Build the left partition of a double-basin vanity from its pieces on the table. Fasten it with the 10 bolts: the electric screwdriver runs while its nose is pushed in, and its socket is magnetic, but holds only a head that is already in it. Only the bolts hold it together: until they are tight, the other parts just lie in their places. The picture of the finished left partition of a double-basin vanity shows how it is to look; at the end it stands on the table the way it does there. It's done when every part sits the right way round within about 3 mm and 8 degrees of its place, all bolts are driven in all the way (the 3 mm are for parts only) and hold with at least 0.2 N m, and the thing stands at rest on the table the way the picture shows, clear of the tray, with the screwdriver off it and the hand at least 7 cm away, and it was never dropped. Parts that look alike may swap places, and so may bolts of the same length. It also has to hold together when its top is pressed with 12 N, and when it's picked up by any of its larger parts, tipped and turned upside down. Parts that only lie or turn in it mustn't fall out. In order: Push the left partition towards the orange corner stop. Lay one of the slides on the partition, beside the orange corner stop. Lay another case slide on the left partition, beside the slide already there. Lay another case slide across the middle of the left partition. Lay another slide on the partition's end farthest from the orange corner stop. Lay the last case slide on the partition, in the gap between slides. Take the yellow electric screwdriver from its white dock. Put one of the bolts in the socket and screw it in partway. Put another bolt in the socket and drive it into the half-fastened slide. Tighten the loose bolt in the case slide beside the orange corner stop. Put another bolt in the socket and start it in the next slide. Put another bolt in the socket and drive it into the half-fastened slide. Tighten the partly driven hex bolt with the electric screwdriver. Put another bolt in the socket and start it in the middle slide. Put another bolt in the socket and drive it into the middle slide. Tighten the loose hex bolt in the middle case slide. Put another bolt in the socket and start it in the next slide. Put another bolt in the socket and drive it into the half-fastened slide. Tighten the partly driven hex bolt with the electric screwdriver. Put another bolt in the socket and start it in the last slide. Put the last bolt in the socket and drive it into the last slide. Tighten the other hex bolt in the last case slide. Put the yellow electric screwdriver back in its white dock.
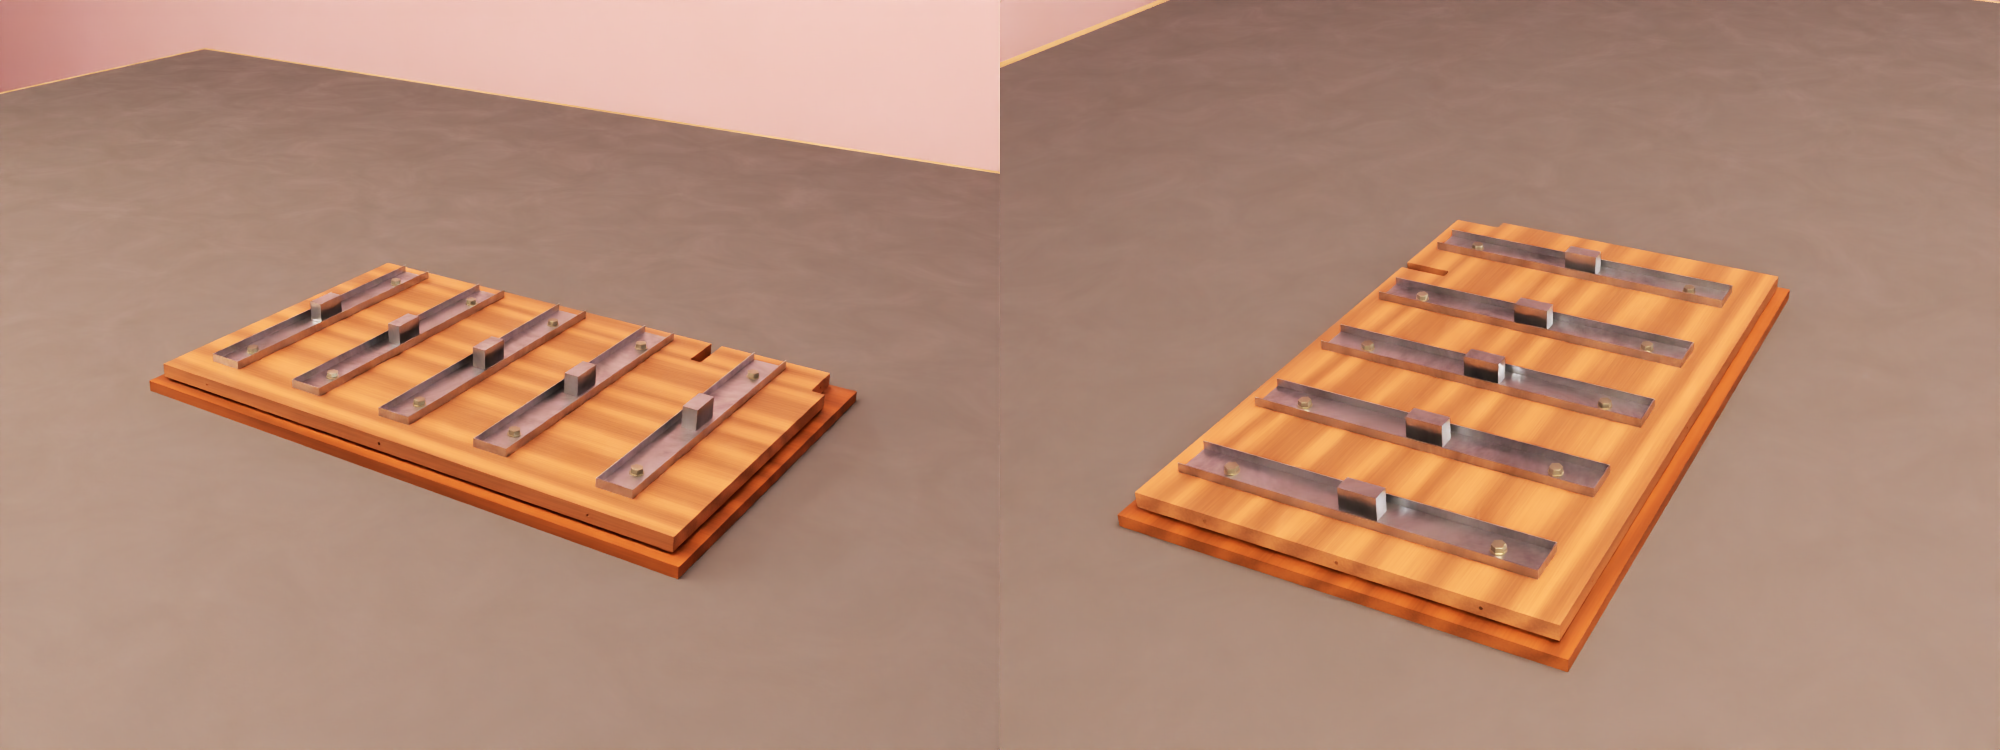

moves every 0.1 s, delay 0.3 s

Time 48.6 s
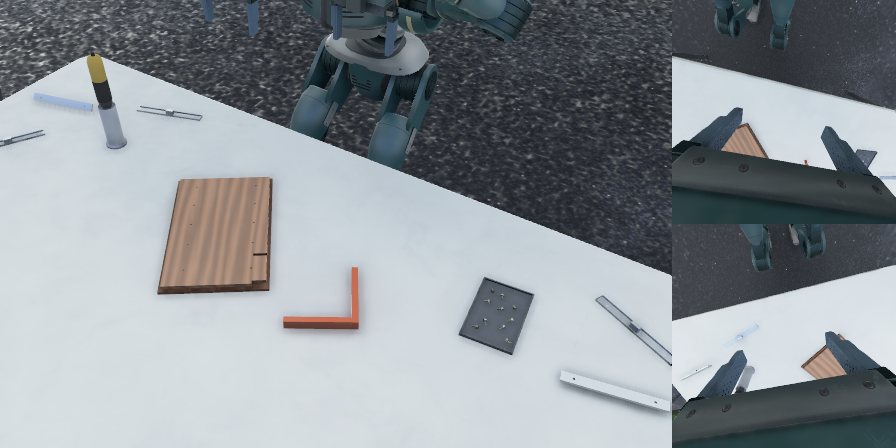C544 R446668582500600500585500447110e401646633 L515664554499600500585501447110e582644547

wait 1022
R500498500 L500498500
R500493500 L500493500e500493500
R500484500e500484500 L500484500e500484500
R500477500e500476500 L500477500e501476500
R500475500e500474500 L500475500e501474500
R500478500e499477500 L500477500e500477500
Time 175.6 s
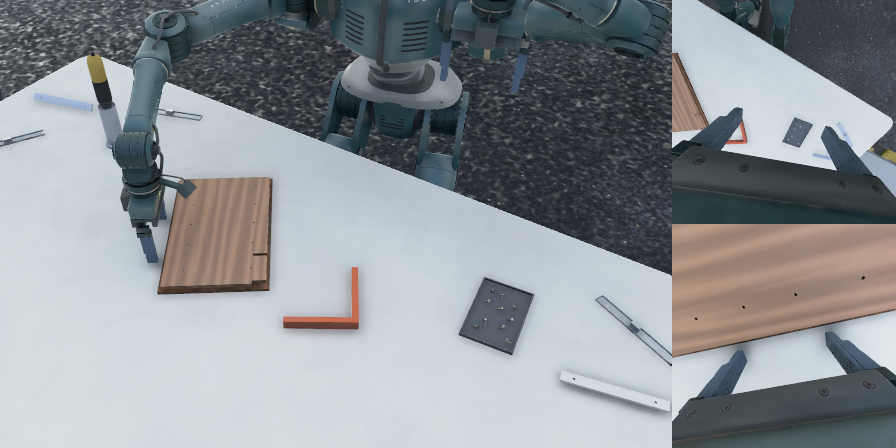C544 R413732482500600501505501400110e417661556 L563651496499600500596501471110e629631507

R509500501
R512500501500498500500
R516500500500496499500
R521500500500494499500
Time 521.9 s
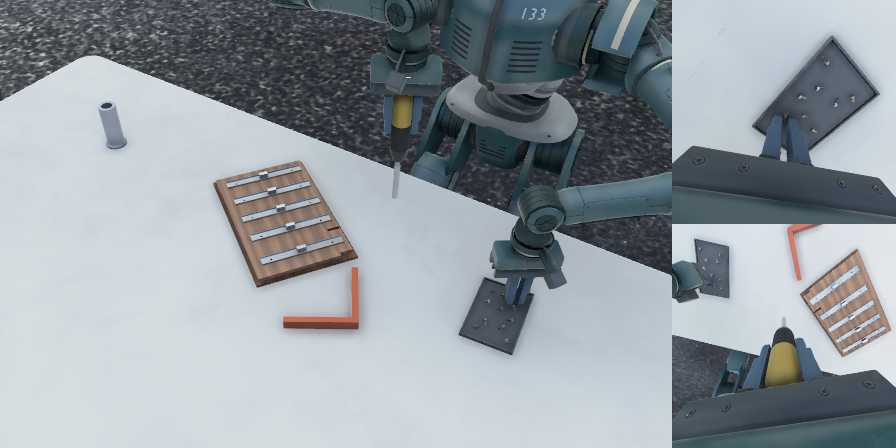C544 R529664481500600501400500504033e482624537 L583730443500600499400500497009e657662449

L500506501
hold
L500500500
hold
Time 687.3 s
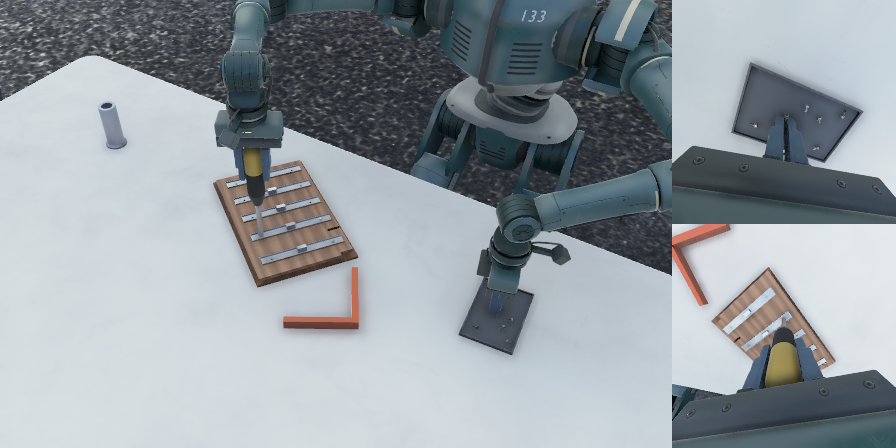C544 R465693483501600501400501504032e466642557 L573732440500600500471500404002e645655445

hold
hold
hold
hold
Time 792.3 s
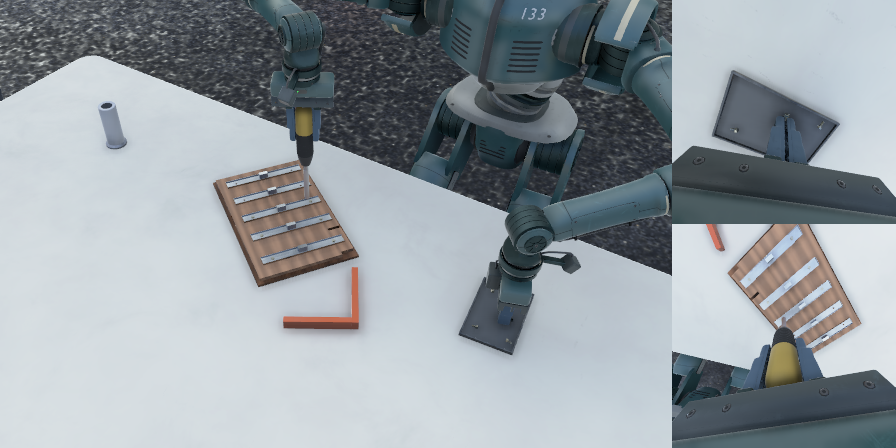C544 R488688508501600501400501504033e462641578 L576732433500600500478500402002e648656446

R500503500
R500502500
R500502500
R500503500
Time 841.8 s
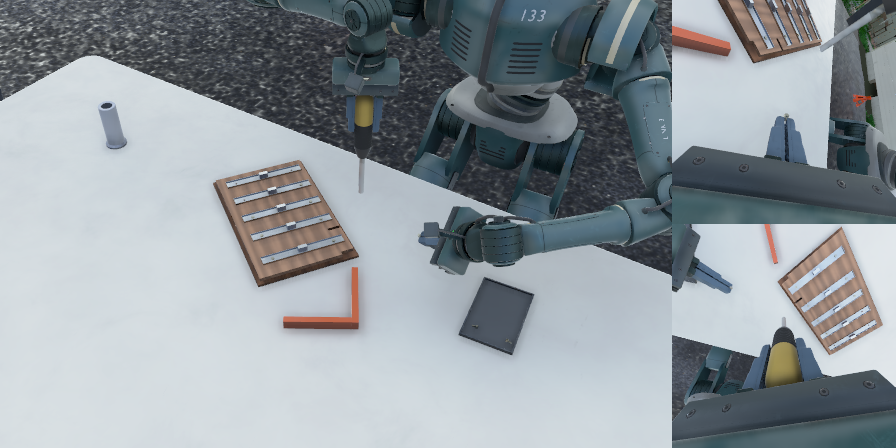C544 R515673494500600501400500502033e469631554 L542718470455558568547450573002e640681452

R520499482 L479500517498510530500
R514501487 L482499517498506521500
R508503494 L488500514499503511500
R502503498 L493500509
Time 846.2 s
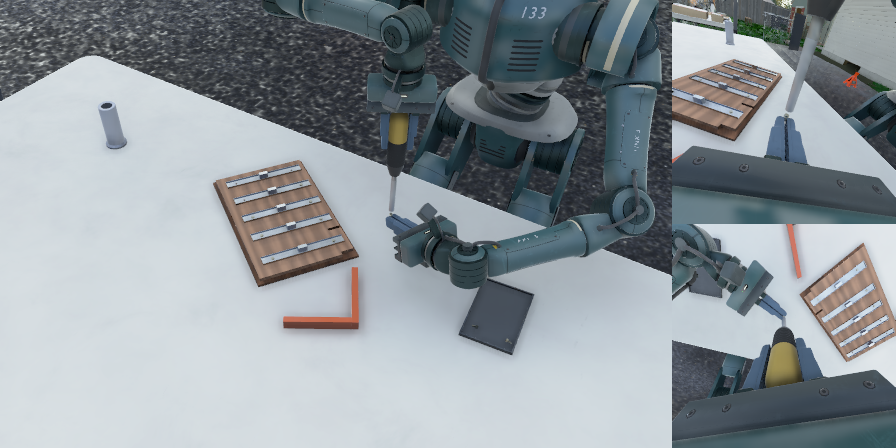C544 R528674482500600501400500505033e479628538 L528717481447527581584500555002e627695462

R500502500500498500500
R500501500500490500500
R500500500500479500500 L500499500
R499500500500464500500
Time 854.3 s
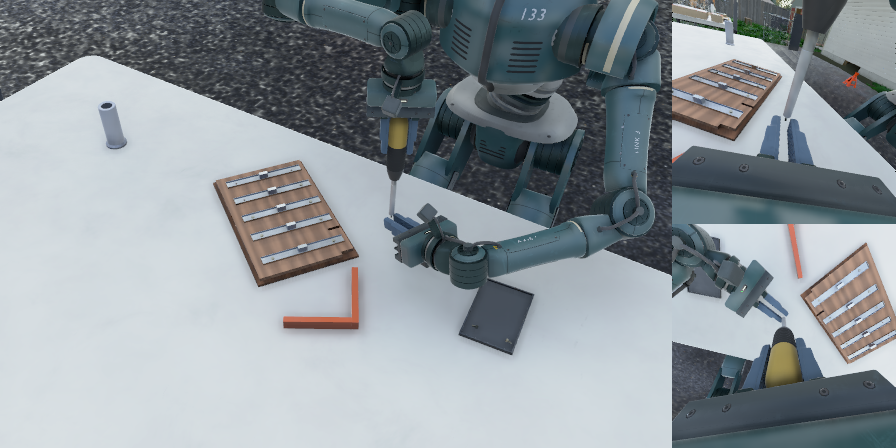C544 R528676482500600501400500504033e479630537 L528717481447527581584500555012e628696462

R473499511 L515500477506489469500
R469501512 L514502478507485462503
R467502513e485502525 L513502479507482459500
R467502513 L513502480507479459497
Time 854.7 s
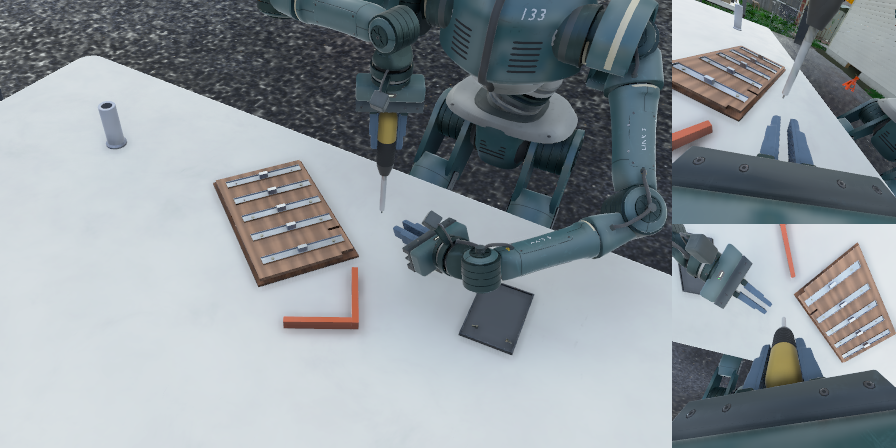C544 R522675484500600501400500504033e477630541 L533716473448534579578481559012e630692459

R467502512 L513502481506477460500
R467502513 L513503481505475461500
R468501513 L512503480505472462500
R469501513 L513502480504470464500
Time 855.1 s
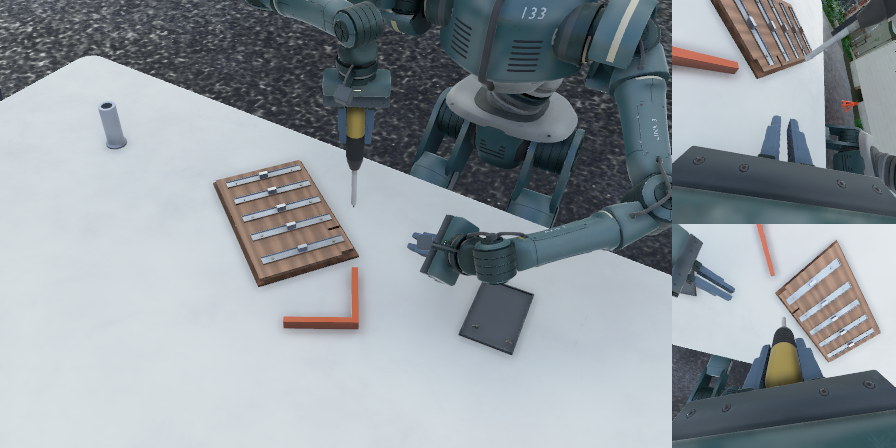C544 R508676489501600501400501504033e470631551 L539717464454555569536440572011e634682453

R469501512 L513502481503468465500
R468501512 L513503481502467467500
R468502513 L514503480501465469500
R468502514 L514502479499464470500e501476494
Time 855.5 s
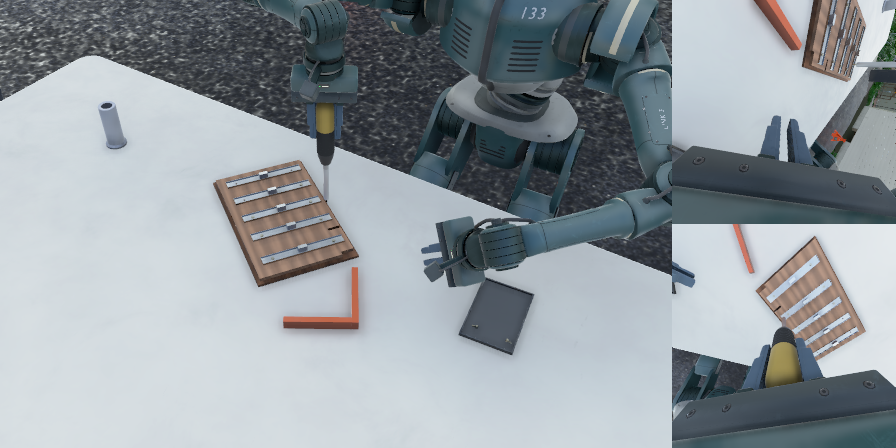C544 R495677495501600501400501504033e466634561 L545718456462573557471433568011e636672449

R468502513e496502521 L514502479498462472500
R468503513 L513503479497461474500
R469503512 L514504479496460476500
R469503512 L514504479495459478500
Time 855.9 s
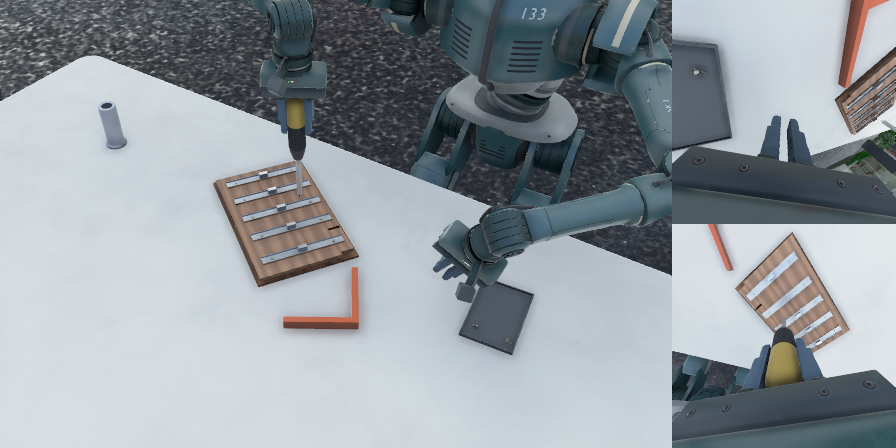C544 R482678500501600501400501504033e463636570 L551718448473587540418457538011e637663446

R469502512 L513502479493458481500
R469502512 L513502480492457483500
R469503512 L513503481491457485500
R472506511 L513507482490460487500
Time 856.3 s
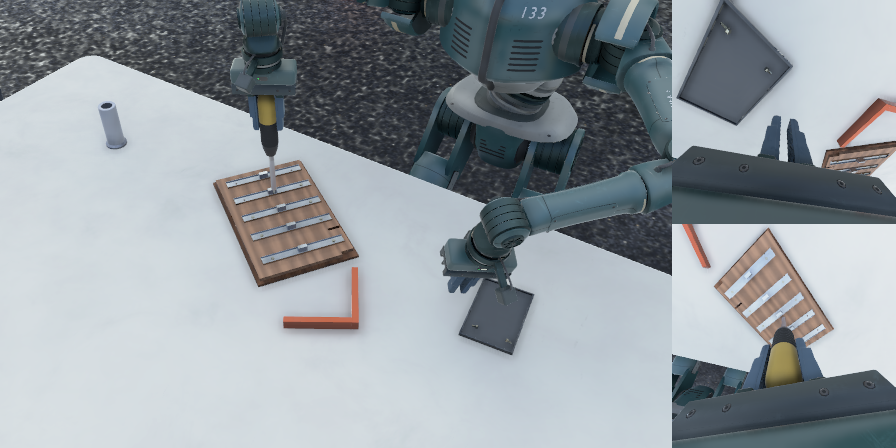C544 R468680505501600501400501504033e462638577 L556720440485596523402489485011e636656445

R479510508 L510514485491468491500
R487512505 L507518489494478495500
R494510502 L504518495497489497500
R498507501 L502513499499496499500
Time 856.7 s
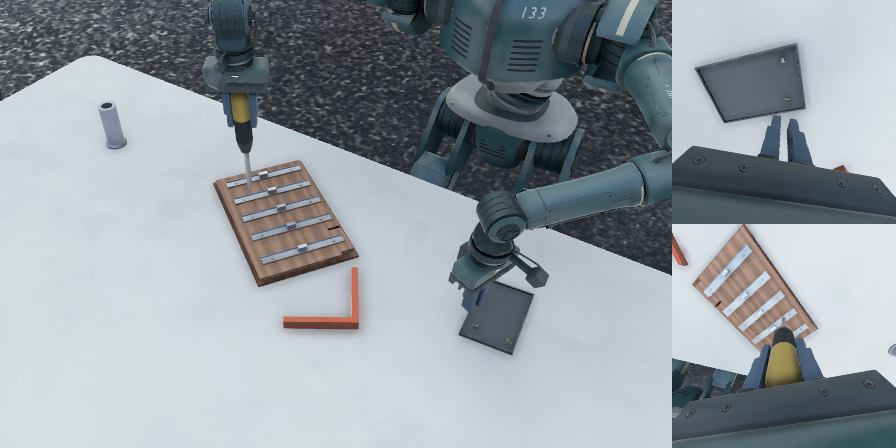C544 R456682510501600501400501504033e462639583 L561722432497600504426501433011e635651445

R500503500 L500507501
L500502500
hold
hold
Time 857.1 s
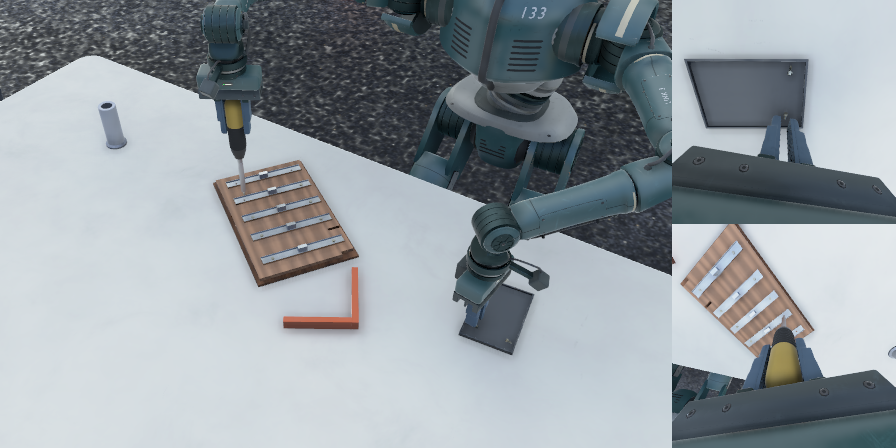C544 R454687511501600501400501504033e462641584 L562728430500600500437500423011e633654445

hold
hold
hold
hold
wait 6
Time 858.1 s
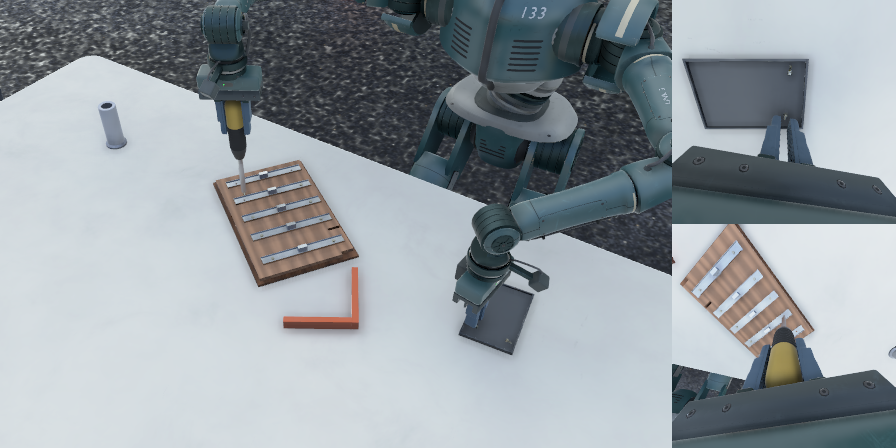C544 R454686511501600501400501504033e462641584 L562729430500600500436500423011e634654445

hold
hold
hold
hold
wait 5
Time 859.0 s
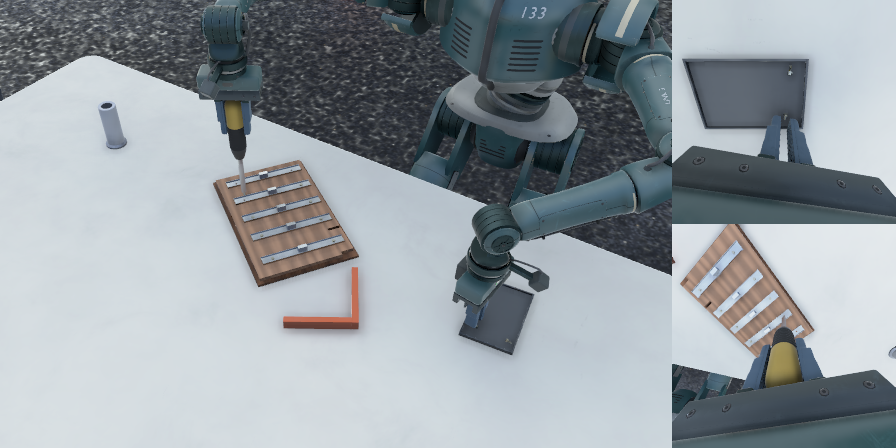C544 R454686511501600501400501504033e462641584 L562729430500600500436500423011e634654445

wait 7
R500501499
R500503499
R500505499
R500505500
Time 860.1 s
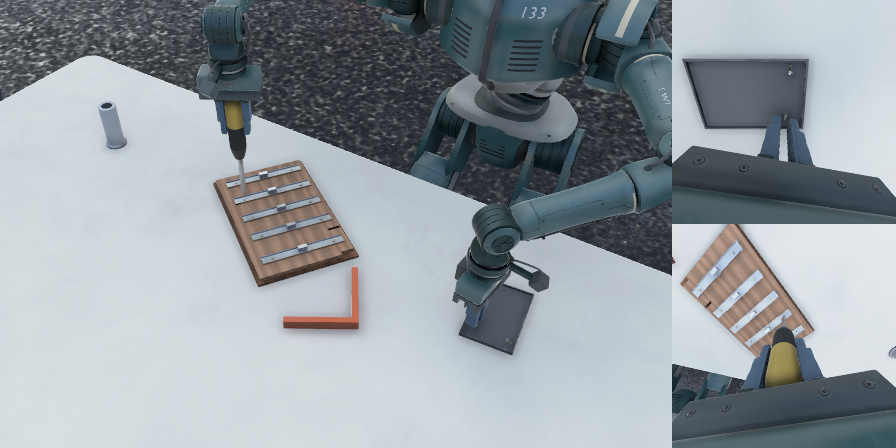C544 R454687511501600501400501504033e462641584 L562729430500600500436500423011e634654445

R500505500
R500505500
R500505500
R500503500
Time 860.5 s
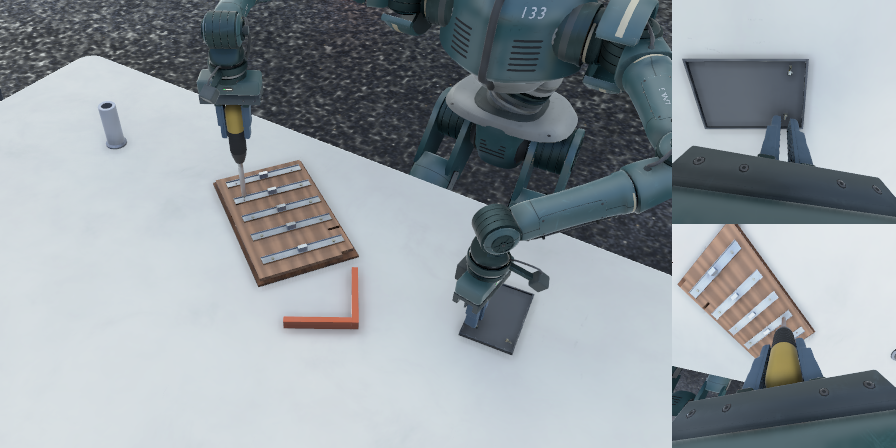C544 R454689510501600501400501504033e462642584 L562729430500600500436500423011e634654445

R500502500
R500502500
hold
hold
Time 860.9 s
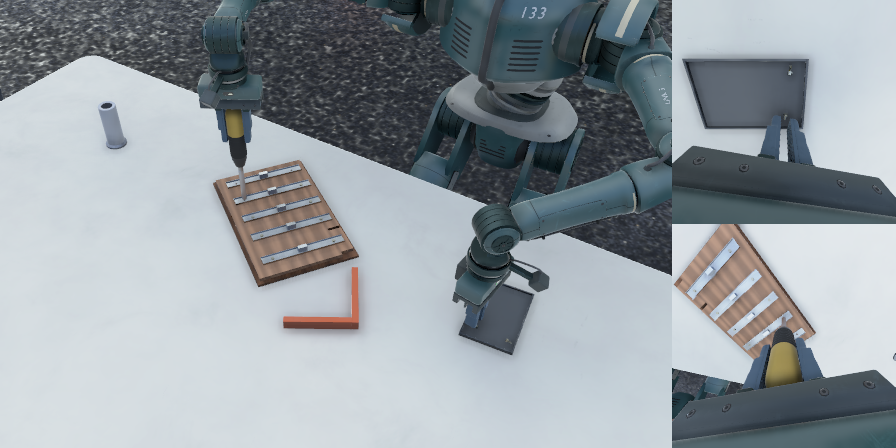C544 R454691510501600501400501504033e462643584 L562729430500600500436500423011e634654445

hold
hold
R500501500
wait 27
L500501499500498500500
R500503500 L501502498500493500500
R500504500 L501504498500492500500
R500505500 L501504499500495500500
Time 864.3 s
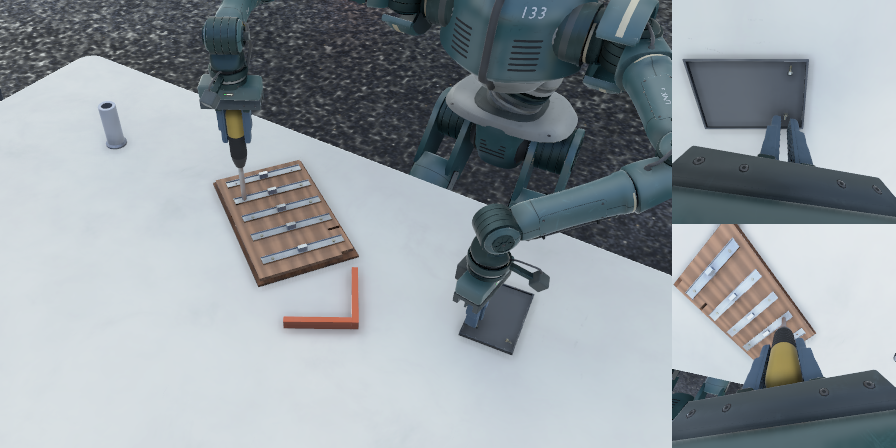C544 R454691510501600501400501504033e462643584 L562729430500600500436500423011e634654445

R500506500 L500504500
R500506500 L500504500
L500505500
R500505500 L500505500
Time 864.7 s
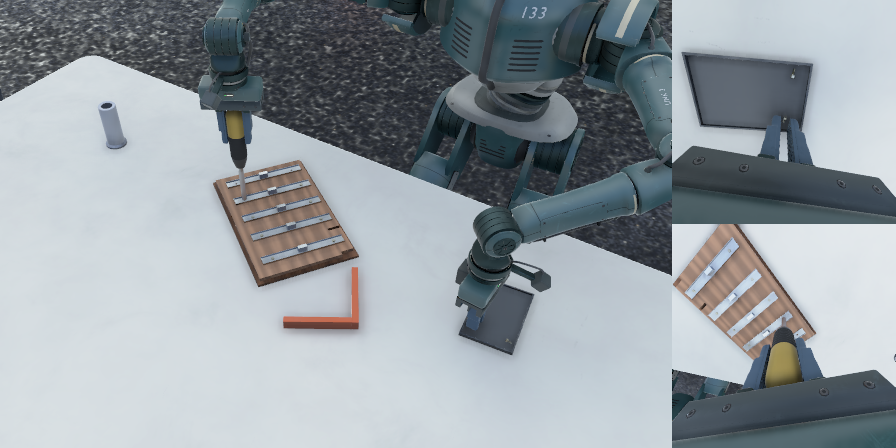C544 R454692510501600501400500504033e462643584 L563730430500600500443500418011e634655445

R500506500 L499504500
L499503500
R500506500 L500502500
hold
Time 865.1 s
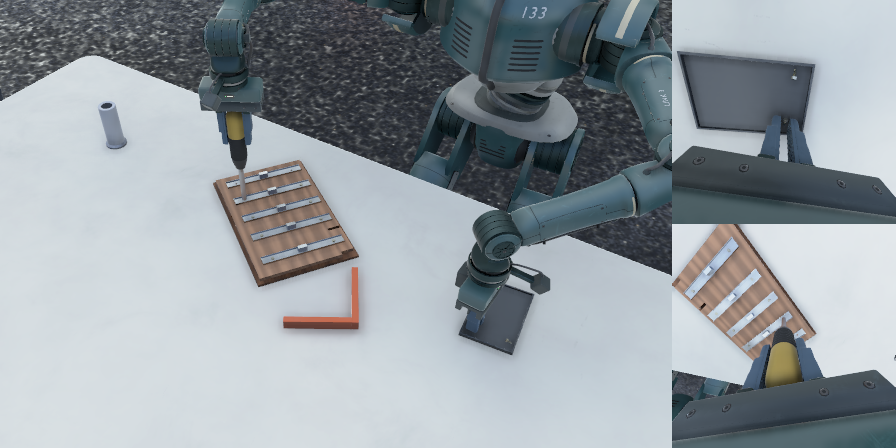C544 R454692510500600501400500504033e462643584 L563732430500600500443500418011e633655445

R500506500 L500501500500500500496
hold
hold
hold
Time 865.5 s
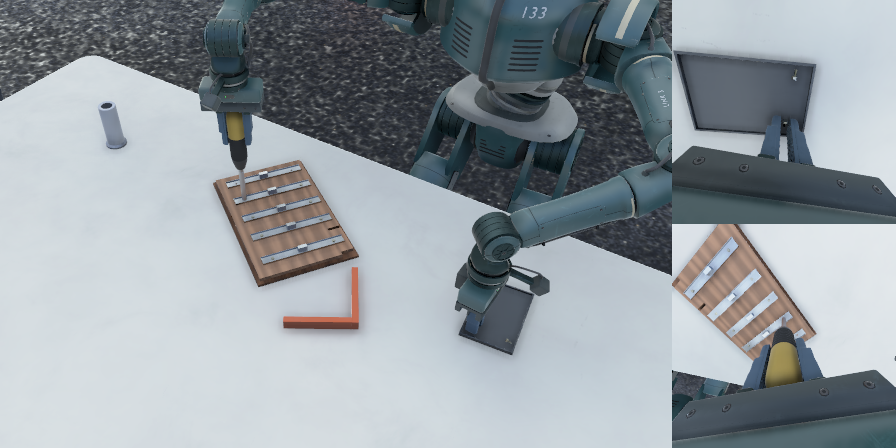C544 R454692510500600501400500504033e462643584 L563732430500600500443500418011e633656445

hold
hold
hold
hold
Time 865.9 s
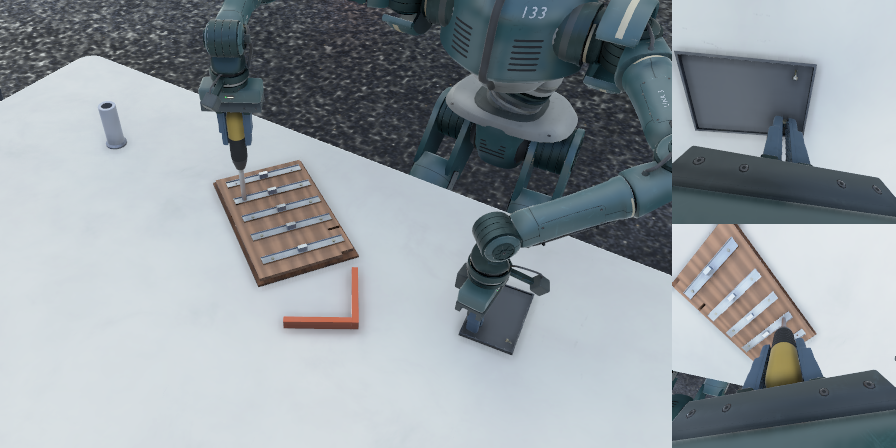C544 R454693510500600501400500504033e462643584 L563732430500600500443500418006e633656445

L499500499
L499499499
L500498499
L502495499
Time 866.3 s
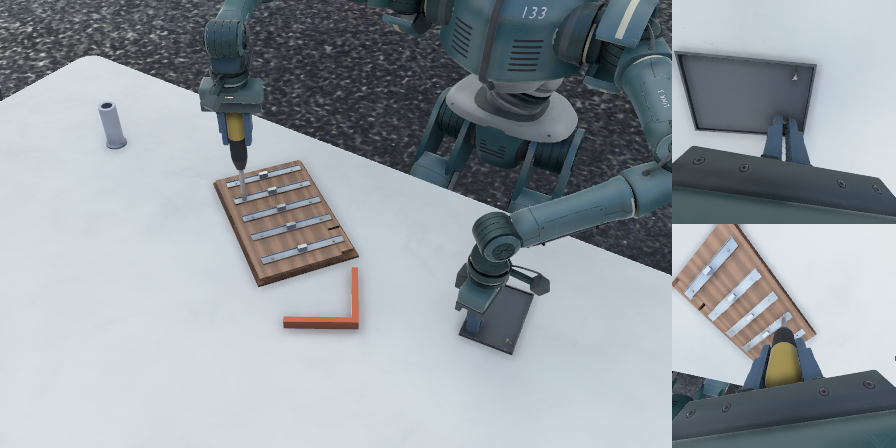C544 R454693510500600501400500504033e462643584 L563732430500600500443500418006e633656445

L504494498
L504498497
L504504496
L503506497
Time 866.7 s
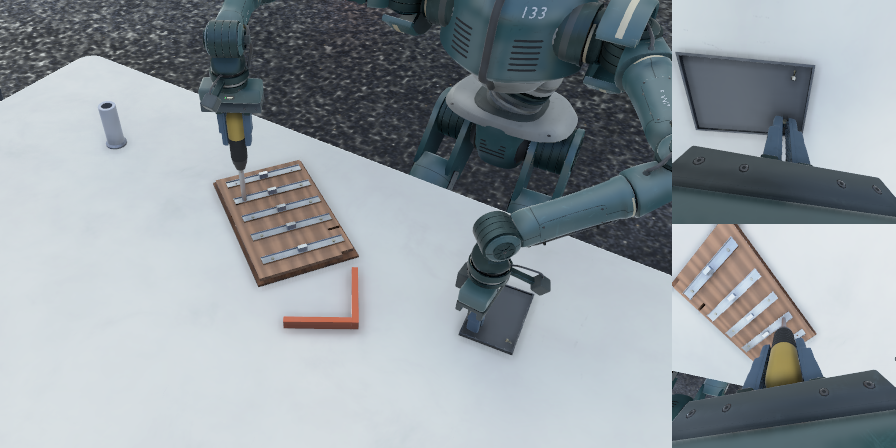C544 R454693510500600501400500504033e462643584 L563731430500600500443500418006e634655445

L501505498
hold
L500501500500500500504
hold
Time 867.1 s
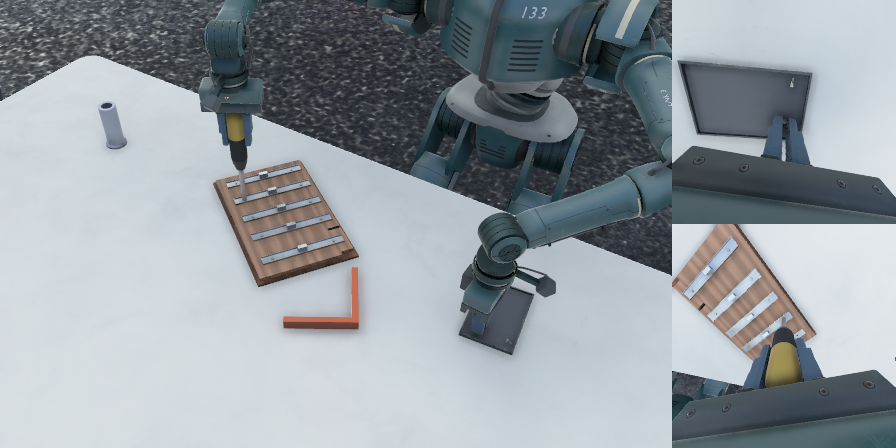C544 R454693510500600501400500504033e462643584 L565732428500600500443500418006e635655445

hold
L499500500
hold
hold
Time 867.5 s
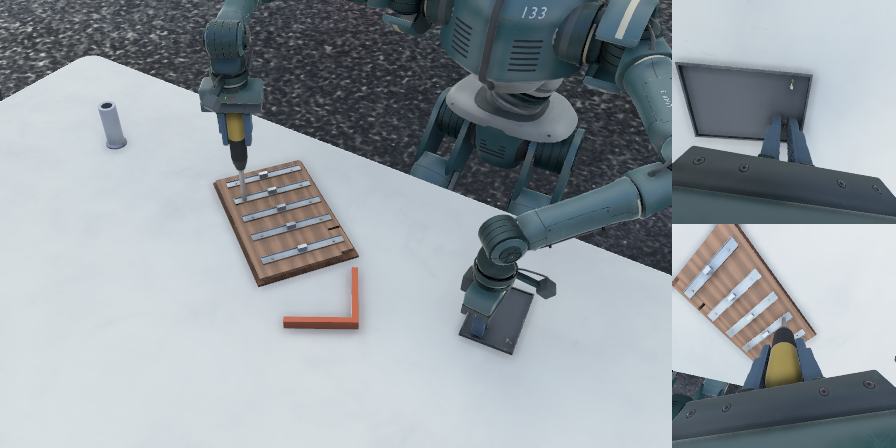C544 R454693510500600501400500504033e462643584 L565732428500600500443500418010e635656445

hold
L499500501
L498500501
R500502500 L497500502
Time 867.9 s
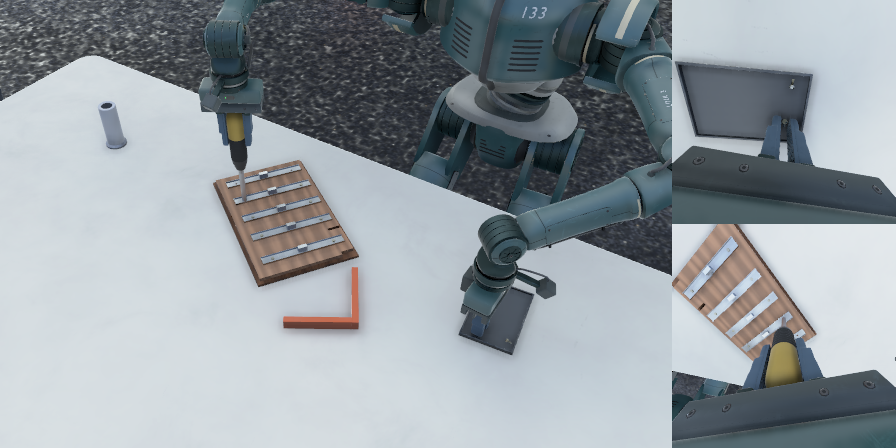C544 R454693510500600501400500504033e462643584 L565732428500600500443500418010e635656445

R499499500 L496500502
R499498500500499500500 L496500502
R500498500500498500500 L497500502
R500499500500497500500
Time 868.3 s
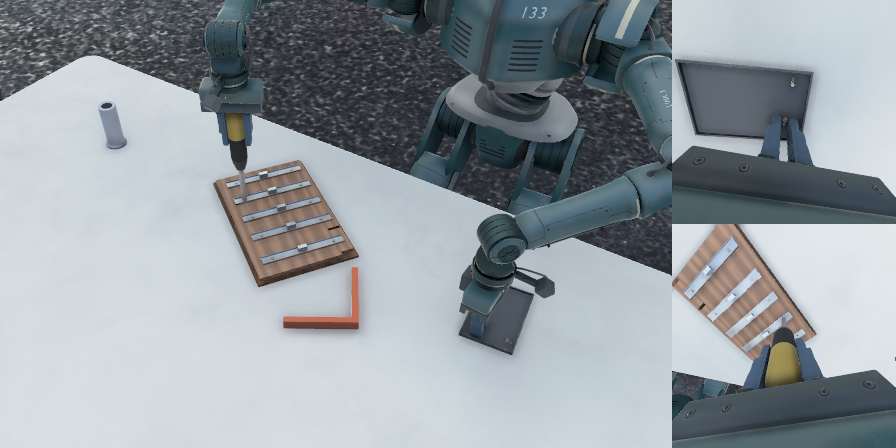C544 R454693510500600501400500504033e462643584 L564732429500600500443500418010e635656445

R500498500500497500500
R500497500500498500500
R500496499500498500500
R501495500
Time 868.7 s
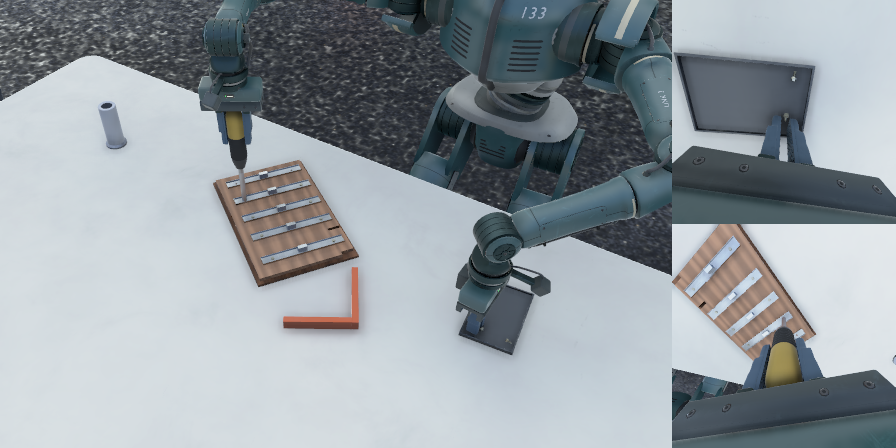C544 R454692510501600501400501501033e462643584 L563732430500600500443500418010e634656445

R501494500
hold
hold
hold
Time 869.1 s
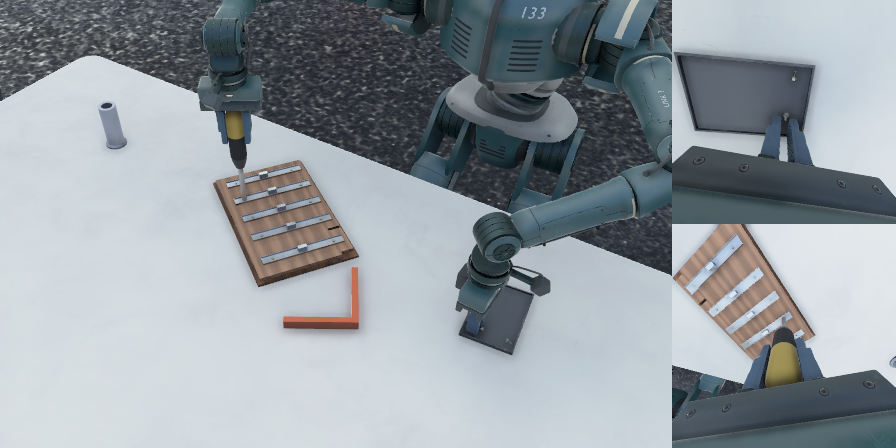C544 R454691510501600501400501499033e462643584 L563732430500600500443500418010e634656445

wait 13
L500501500
hold
hold
L501501500500500500489
hold
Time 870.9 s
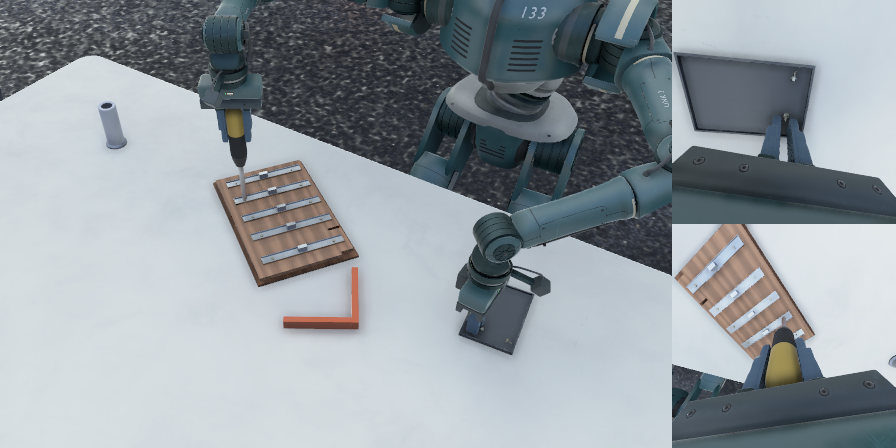C544 R454691510501600501400501499033e462643584 L563732430500600500443500418010e634656445

hold
hold
hold
hold
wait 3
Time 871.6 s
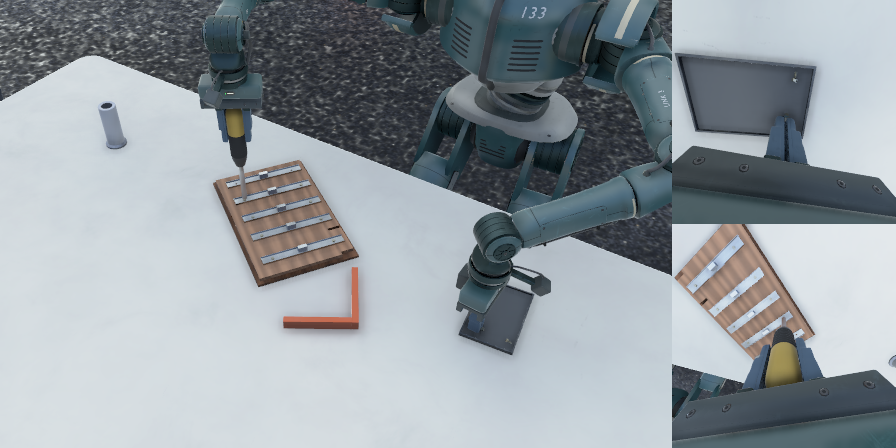C544 R454691510501600501400501499033e462643584 L563732430500600500443500418002e634656445

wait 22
R500498500
R501495500
R503491501
R512490505500501500500
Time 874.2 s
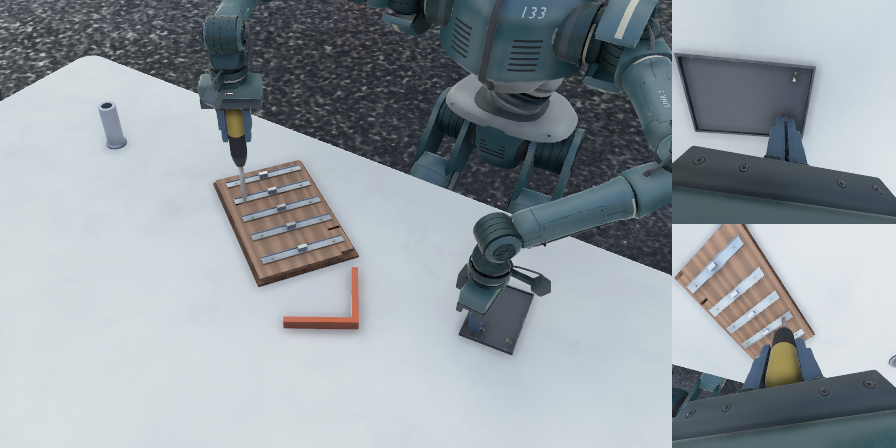C544 R454691510501600501400501499033e462643584 L563732430500600500443500418002e634656445

R523492510e501495511
R533495513500502500500 Le498499500
R539496515e501498514
R542498515500502500500
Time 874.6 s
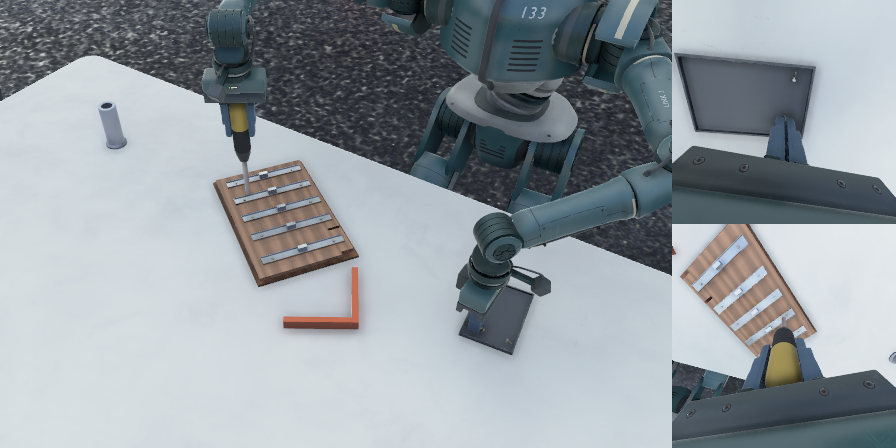C544 R457688512501600501400501499033e462642585 L563732430500600500443500418002e634656445

R541501516501502499500
R536501513500502499500 L500501500
R529504511500502499500
R517507507
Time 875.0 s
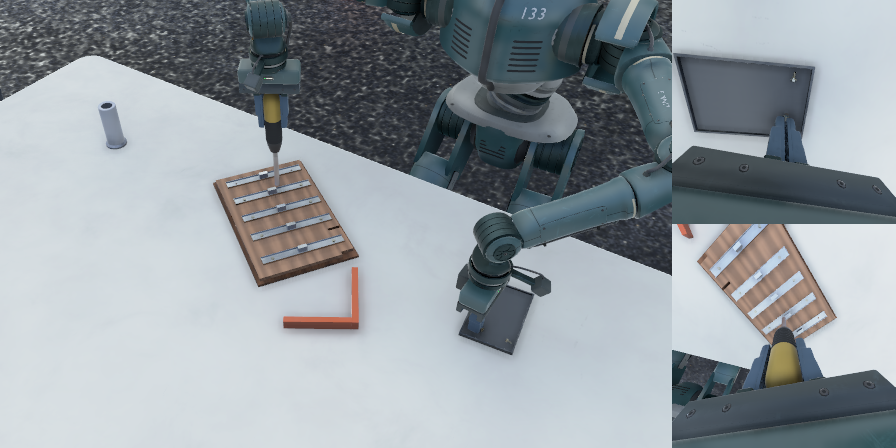C544 R473687518500600501400500502033e462641591 L563732429500600500443500418002e634656445

R506507503
R501506501
R500504500
R500503500
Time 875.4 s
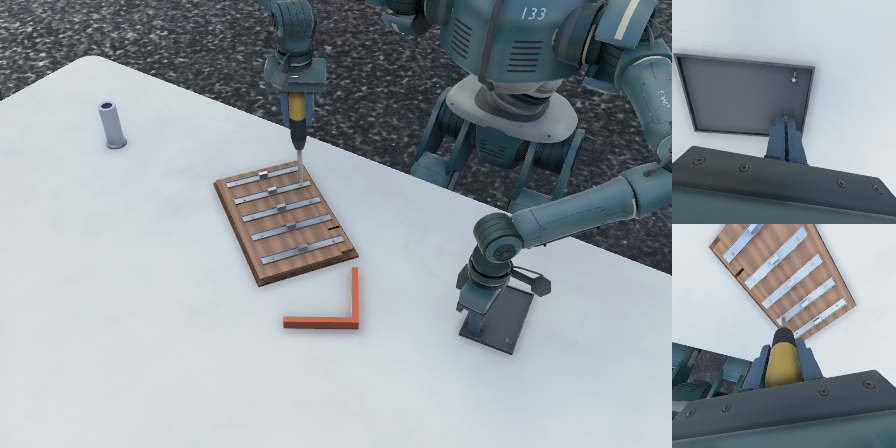C544 R483689522501600501400501504033e462642593 L563732429500600500443500418002e634656445

R499502500
R500502500
R500503500
R499505500
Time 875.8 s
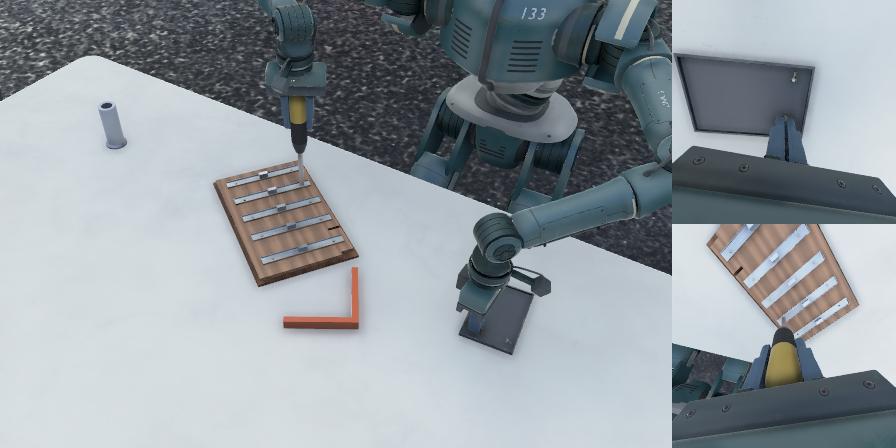C544 R483691522501600501400501504033e462643593 L563732429500600500443500418002e634656445

R499506500
R499506500
R500506500
R501506500
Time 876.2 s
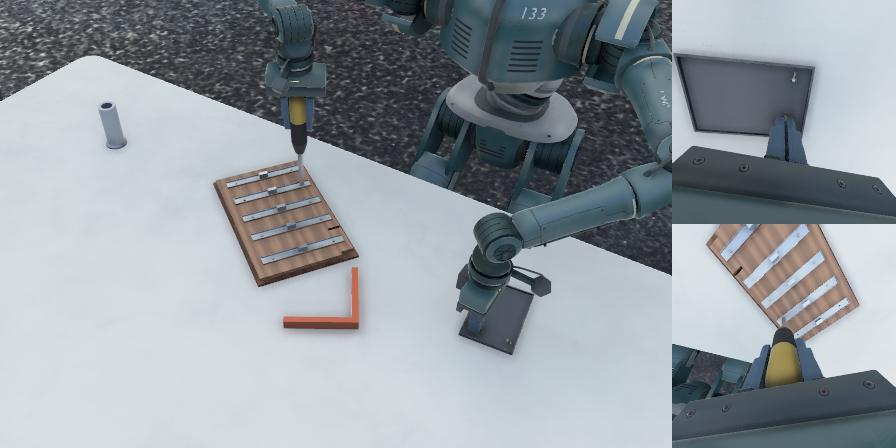C544 R483692522501600501400501504033e462643594 L563732429500600500443500418002e634656445

R502506500
hold
R500506500500500500500
hold
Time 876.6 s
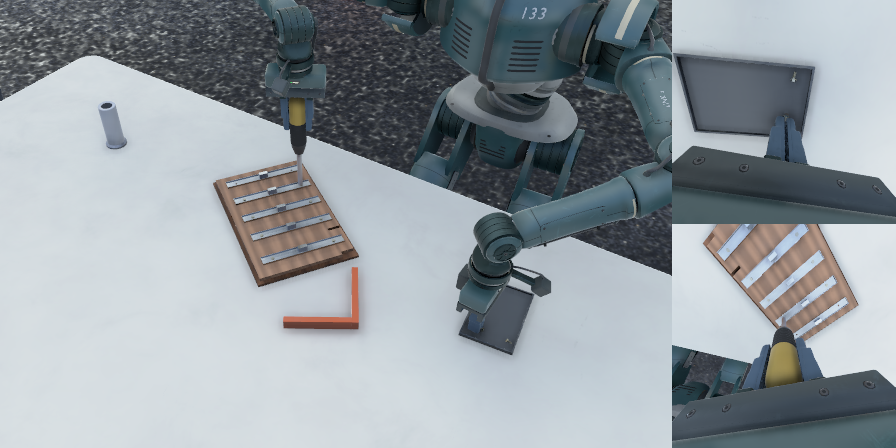C544 R483692522501600501400500504033e462643593 L563732429500600500443500418002e634656445

hold
hold
hold
hold
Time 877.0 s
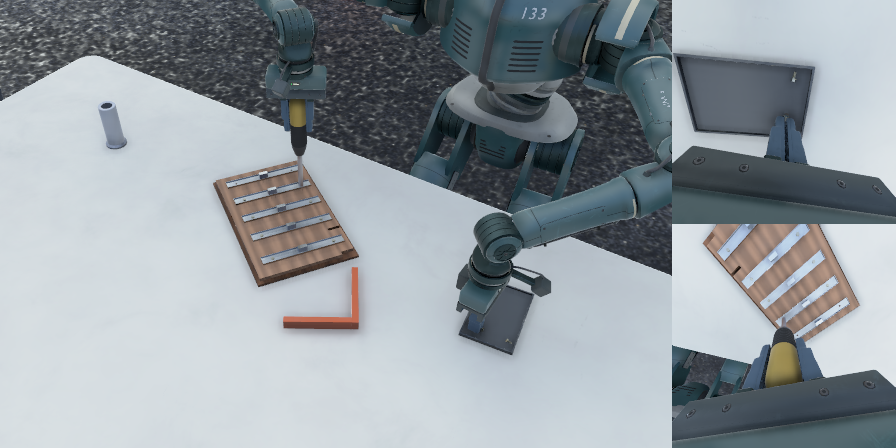C544 R483693522500600501400500504033e462643593 L563732429500600500443500418002e634656445

hold
hold
hold
hold
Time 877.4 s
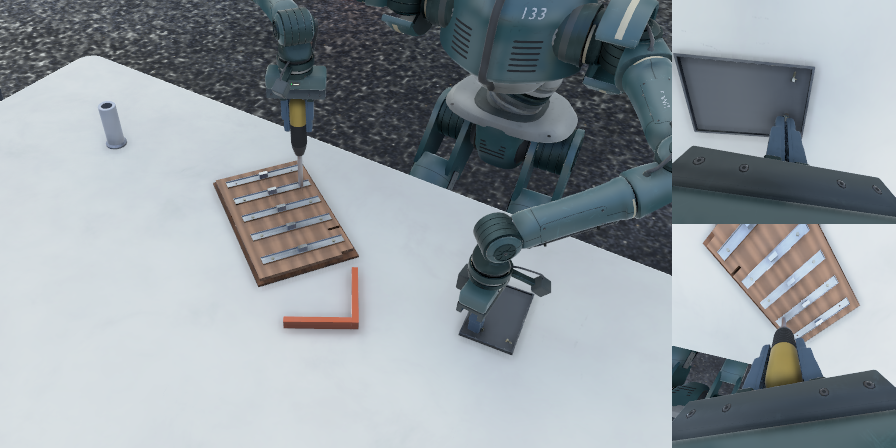C544 R483693522500600501400500504033e462643593 L563732429500600500443500418002e634656445

hold
hold
hold
hold
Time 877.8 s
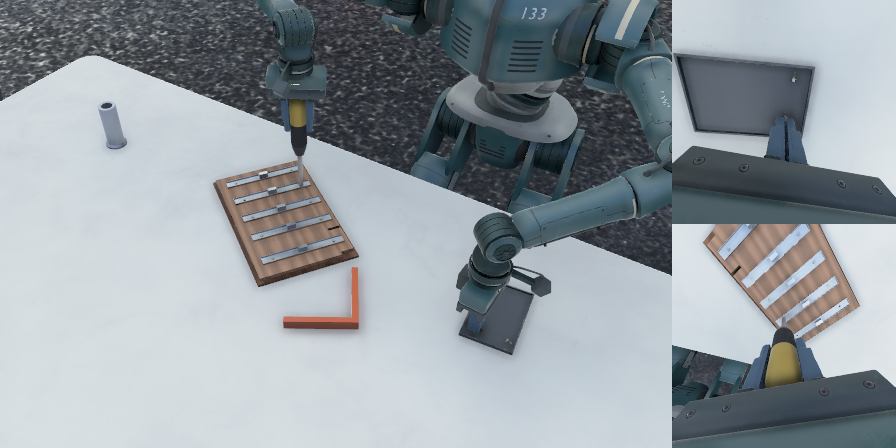C544 R483693522500600501400500504033e462643593 L563732429500600500443500418002e634656445

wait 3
R500501500
R500499500
R500498500500499500500
R501499500500498500500
R501499500500497500500
R501498500500497500500
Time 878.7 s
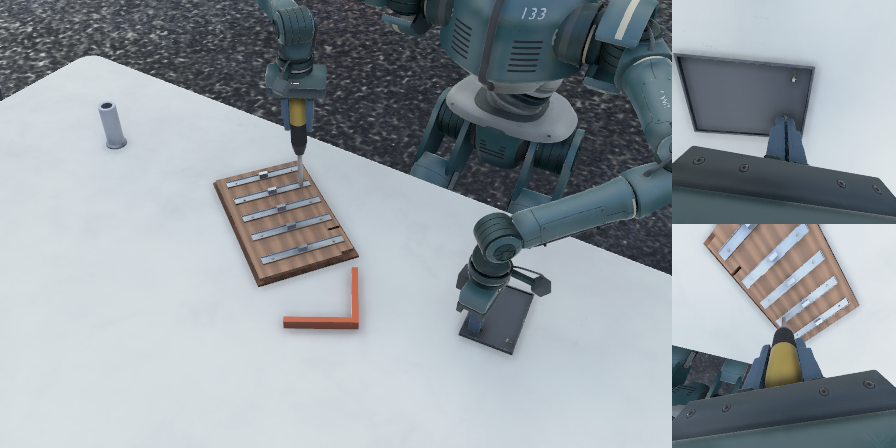C544 R483692522500600501400500504033e462643593 L563732429500600500443500418002e634656445

R500497500500497499500
hold
R500496499
R501495500
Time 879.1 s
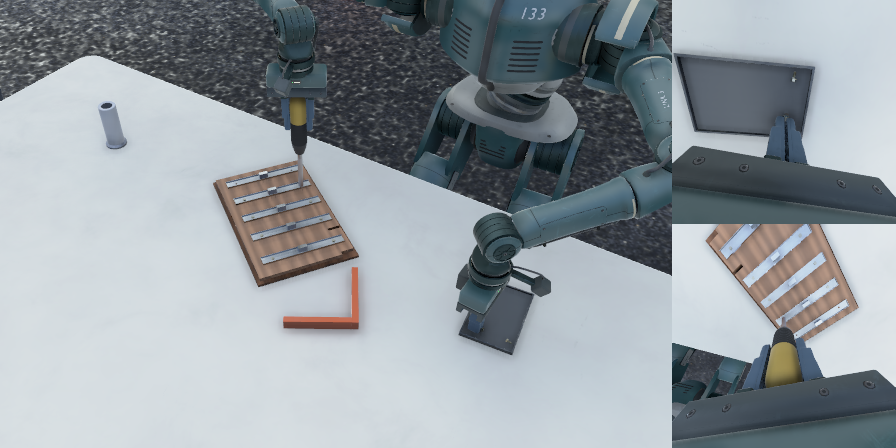C544 R483692522500600501400500501033e462643593 L563732429500600500443500418002e634656445

hold
hold
hold
hold
